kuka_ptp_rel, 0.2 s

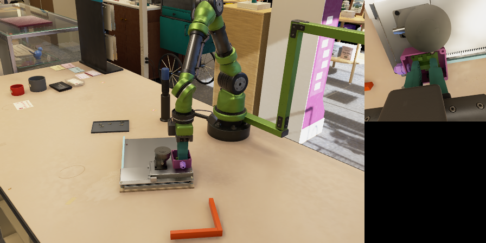R joints 10 21 31 119 -29 50 52, 340 104 71, 0 0 -100, -57 -82 0, 17. Camera 991 820 658, -60 -67 -44, -75 66 2

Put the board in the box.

GRIP(31.8)
